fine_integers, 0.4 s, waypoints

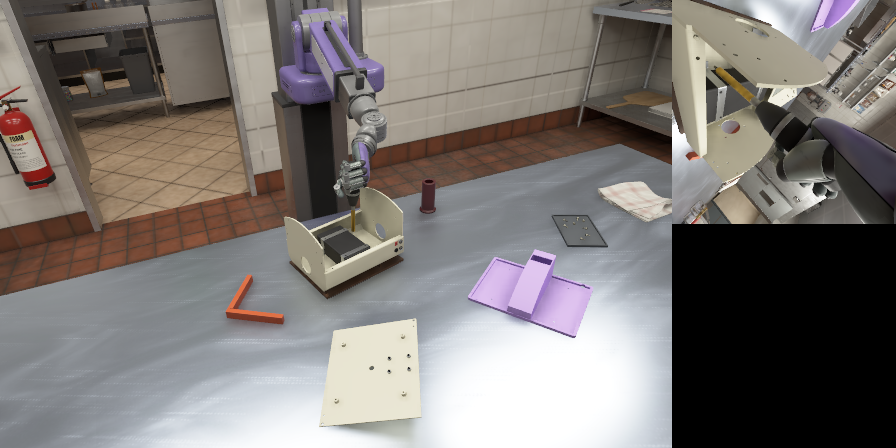R 721 -210 196, 16 -98 -15, 95 19 -25, 0, tips 37 65 102, 19 31 75, 6 29 74, -9 26 68, -20 28 64. Base. Camera 1656 -504 711, -81 26 -53, 34 94 -6
72052,-21011,19642,10274,15821,-11970,0,3699,6515,10203,1899,3115,7497,569,2873,7390,-858,2592,6831,-1967,2820,6432,0,0,0

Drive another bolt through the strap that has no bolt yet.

72075,-21580,18974,10307,15849,-11941,0,3408,7386,9660,1991,3101,5201,569,2971,7388,-932,2706,5530,-1563,2873,5943,-5,1,0
